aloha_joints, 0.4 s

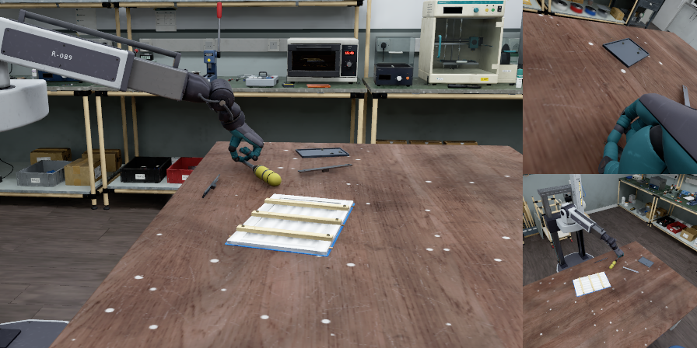R joints -21 74 115 19 -47 -16, 629 292 771, -21 9 -97, 85 51 -13, 0, tips 18 43 103, 20 54 103, 7 32 70, -8 29 64, -17 31 57. Torso joints 645. Base. Camera 816 -1272 1165, -8 96 -26, 100 8 0
[-0.361, 1.287, 0.115, 0.329, -0.824, -0.274, 0.00, 0.018, 0.043, 0.103, 0.020, 0.054, 0.103, 0.007, 0.032, 0.070, -0.008, 0.029, 0.064, -0.017, 0.031, 0.057, 0.645, 0.000, 0.000, 0.000]

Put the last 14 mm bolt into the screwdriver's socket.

[-0.347, 1.238, 0.090, 0.479, -0.634, -0.440, 0.00, 0.018, 0.049, 0.099, 0.021, 0.049, 0.099, 0.007, 0.032, 0.070, -0.008, 0.029, 0.063, -0.016, 0.031, 0.058, 0.645, 0.000, 0.000, 0.000]
